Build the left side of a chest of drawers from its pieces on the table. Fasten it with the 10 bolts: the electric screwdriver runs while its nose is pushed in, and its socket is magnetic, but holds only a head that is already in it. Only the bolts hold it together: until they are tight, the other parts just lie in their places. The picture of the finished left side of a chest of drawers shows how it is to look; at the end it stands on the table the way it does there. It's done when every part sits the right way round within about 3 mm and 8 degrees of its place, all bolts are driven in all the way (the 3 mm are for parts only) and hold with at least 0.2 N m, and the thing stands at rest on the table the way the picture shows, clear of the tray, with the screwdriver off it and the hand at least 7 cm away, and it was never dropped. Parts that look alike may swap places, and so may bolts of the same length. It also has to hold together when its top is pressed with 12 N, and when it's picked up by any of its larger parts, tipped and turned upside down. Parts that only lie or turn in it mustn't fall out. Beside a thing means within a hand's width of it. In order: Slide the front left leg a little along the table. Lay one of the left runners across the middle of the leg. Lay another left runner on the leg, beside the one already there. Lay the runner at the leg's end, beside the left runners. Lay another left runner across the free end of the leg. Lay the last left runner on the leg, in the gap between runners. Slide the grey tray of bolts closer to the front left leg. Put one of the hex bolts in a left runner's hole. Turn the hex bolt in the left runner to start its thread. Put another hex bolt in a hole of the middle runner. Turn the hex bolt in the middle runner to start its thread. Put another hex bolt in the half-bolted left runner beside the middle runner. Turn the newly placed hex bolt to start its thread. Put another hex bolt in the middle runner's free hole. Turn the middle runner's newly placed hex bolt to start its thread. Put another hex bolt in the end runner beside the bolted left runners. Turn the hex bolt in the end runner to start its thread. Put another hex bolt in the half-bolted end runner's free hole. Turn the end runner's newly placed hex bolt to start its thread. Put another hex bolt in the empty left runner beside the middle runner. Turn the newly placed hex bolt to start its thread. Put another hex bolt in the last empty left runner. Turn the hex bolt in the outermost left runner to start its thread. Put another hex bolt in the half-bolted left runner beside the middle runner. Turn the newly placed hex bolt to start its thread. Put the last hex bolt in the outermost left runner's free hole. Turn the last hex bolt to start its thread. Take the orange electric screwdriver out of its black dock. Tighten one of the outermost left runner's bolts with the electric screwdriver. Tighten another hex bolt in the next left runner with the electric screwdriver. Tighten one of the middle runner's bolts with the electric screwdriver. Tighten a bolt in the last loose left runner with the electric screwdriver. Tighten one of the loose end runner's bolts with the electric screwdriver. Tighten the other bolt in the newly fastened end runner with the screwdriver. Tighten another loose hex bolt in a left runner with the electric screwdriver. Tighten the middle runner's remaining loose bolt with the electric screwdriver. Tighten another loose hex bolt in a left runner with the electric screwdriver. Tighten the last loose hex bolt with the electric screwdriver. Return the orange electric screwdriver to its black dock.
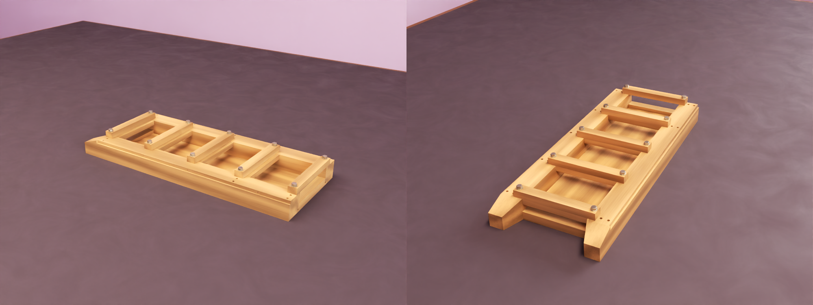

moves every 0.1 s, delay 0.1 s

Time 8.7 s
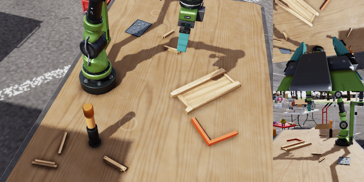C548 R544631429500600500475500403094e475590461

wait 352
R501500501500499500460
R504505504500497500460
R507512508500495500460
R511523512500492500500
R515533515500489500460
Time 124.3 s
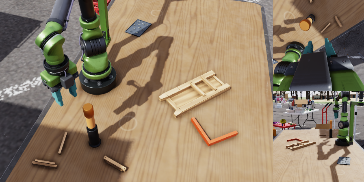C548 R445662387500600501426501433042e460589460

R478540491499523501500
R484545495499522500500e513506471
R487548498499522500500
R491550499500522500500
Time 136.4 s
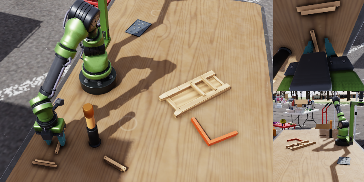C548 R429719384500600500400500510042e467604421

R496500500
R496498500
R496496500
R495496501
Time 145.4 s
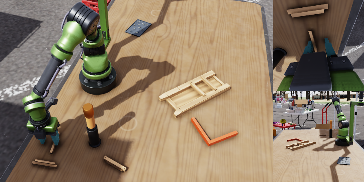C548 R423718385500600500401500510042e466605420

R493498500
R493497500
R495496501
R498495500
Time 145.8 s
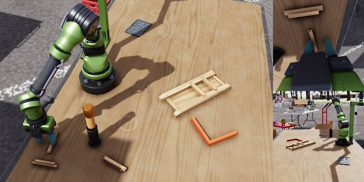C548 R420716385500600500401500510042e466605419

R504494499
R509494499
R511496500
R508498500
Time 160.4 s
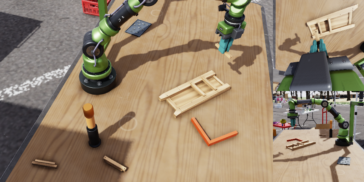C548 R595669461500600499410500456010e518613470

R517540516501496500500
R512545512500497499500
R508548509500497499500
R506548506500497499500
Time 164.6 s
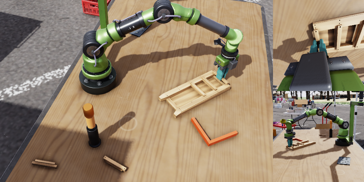C548 R603713468500600500415500447010e530630473

R500503501500500499500
R500502500
hold
hold
hold
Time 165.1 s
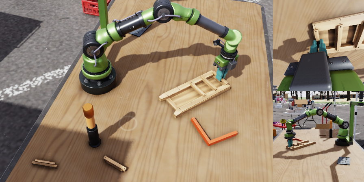C548 R603713468500600500415500447010e530629473

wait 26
R500500500500500500514
R500500500500500500512
hold
hold
hold
hold
hold
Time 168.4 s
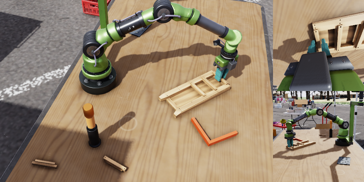C548 R603713468500600500415500447022e530629473

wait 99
R500498500500501500500
R499494499500502500520
R495489495500504500500
R489486491500508500500
R482485484500514500500
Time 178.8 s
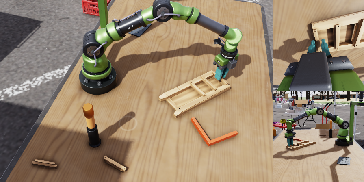C548 R602710467501600500413500451022e528625472

R475485476500519500500
R469488469500522500500
R466493466500523501500
R464497465500523501500
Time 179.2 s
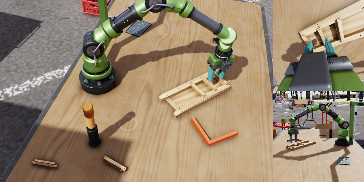C548 R590704456501600500402501479042e519614470

R464499465500523500500
R464499465500524500500
R463499466500524501500
R463500466500524501500
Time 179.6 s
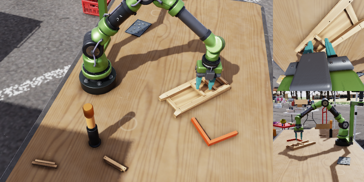C548 R574704441501600500401501515042e511606466

R463500466500523500500
R463500466500523500500
R463500467500524501500
R463500466500524501500
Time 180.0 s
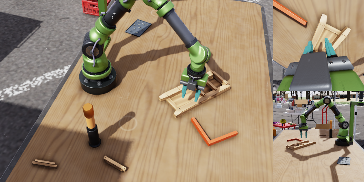C548 R557704426501600500413501549042e504601463

R463500466500523500500
R463500466500523500500
R462502466500524500500
R462501466500524501500
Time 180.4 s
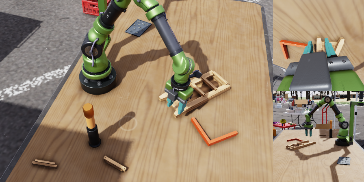C548 R541704411500600500436500576042e500599458

R463500466500523501500
R464500466500523500500
R463500466500524500500
R463500465500524500500
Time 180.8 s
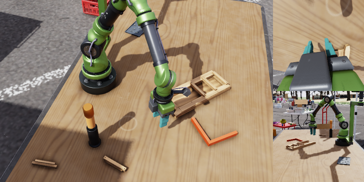C548 R524704397500600500467500594042e499600452

R463500464499524500500
R463501464499523501500
R463501465500523501500
R463503465500524500500
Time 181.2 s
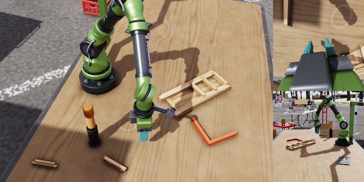C548 R508704382500600500502500600042e500603443

R464505464500524500500
R467509466500522500500
R471513472499520500500
R478516480499517500500
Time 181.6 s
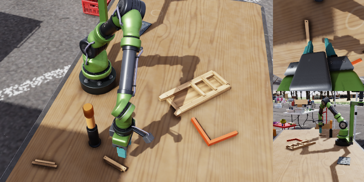C548 R492707367500600501537499593042e501610431

R485517487500512500500
R492514493500507500500
R497508498
R500504500
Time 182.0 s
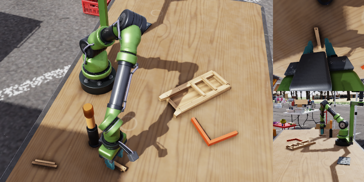C548 R486714362500600500551500586042e501614425

hold
hold
hold
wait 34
R500502500500501500500
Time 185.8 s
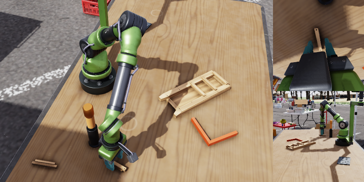C548 R486714362500600500551500586042e501614425

R500505499
R499508499
R499510499
R499510500
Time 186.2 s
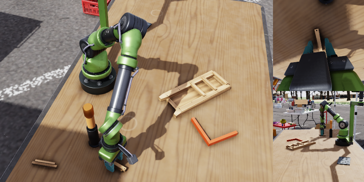C548 R486718362500600500552500586042e502616424

R500507500500500500465
R500504500
hold
hold
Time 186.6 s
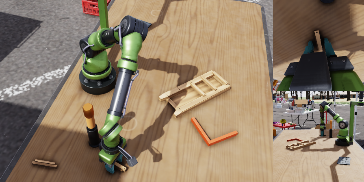C548 R486720362500600500552500586026e502617423

hold
hold
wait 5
Re504502502
hold
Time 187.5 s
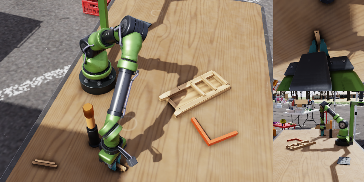C548 R486720362500600500552500586015e503617423

hold
hold
R500500500
R500499500
R500497500
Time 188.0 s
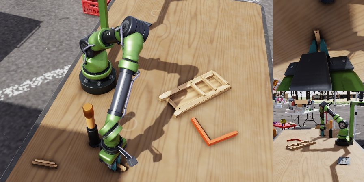C548 R486720362500600500552500586015e503618423

R501494501500498500500
R503489503500494500500
R506485506499489500500
R511482511499483500500
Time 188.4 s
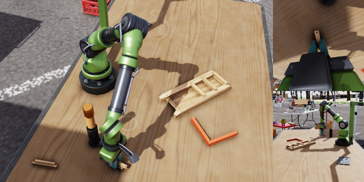C548 R488715363500600499544501590015e502614426

R514482515500478500500
R518486520500475500500
R520491524499473500500
R522495526499472500500
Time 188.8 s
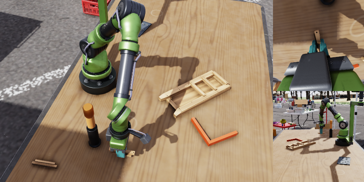C548 R495709371501600498508502600015e499606436

R523497527499471500500
R522498527499471500500
R522499528500472500500
R522499527500472501500
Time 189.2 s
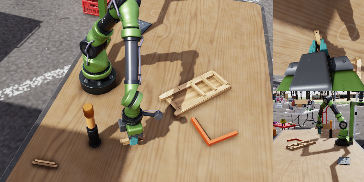C548 R505708383502600497465503594015e496601444

R523499527499472501500
R523499528499472500500
R522499528499472500500
R522500527499472500500
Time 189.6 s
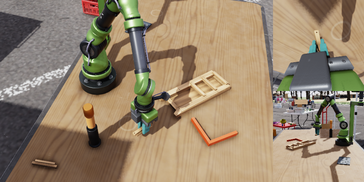C548 R515707395502600496429504570015e493597451

R522500527499472500500
R522500527499472501500
R523500527498472501500
R523500527498472501500
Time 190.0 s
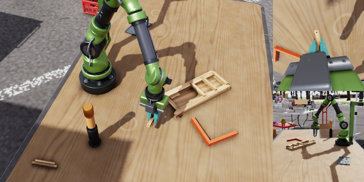C548 R525708407503600495406505534015e492595455

R522500528499473501500
R522499529499472501500
R522499529498472501500
R523500527498472501500
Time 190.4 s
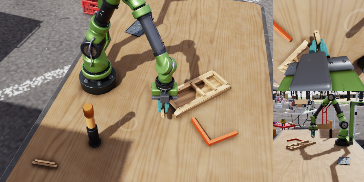C548 R535707419504600493400503492015e492595459

R524501526499473501500
R521503524499475501500
R518505521499479501500
R513507515499485500500
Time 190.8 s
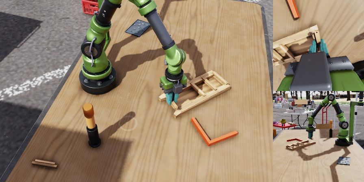C548 R545709429504600493410501456015e495596461

R507508510499490500500
R503507505500495500500
R501505501
R500503500500500500500
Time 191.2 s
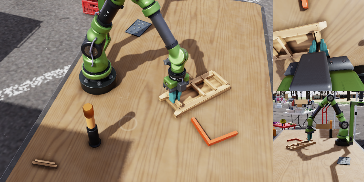C548 R547712432505600493415500447015e497597461

hold
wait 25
R500501499
R500502499
R499503500
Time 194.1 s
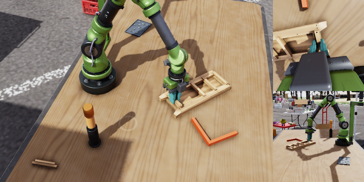C548 R546712432505600493415500447015e498597461

R498503501
R498503502501500501500
R499503502503500502500
R500503501505500503500
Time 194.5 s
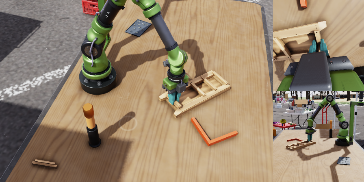C548 R546713432504600494415500447015e499598460

R500504500505500503500
R500503500503500502500
R500502500
hold
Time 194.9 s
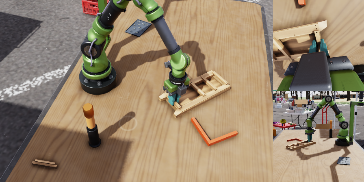C548 R546715432500600500415500447015e500599458

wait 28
R500500500500500500514
R500500500500500500511
hold
hold
hold
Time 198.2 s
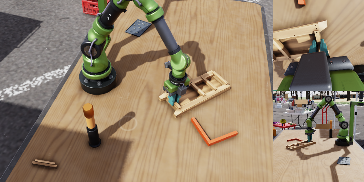C548 R546715432500600500415500447026e501599458

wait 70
R500499500
R500496500
R500491499
R500486498
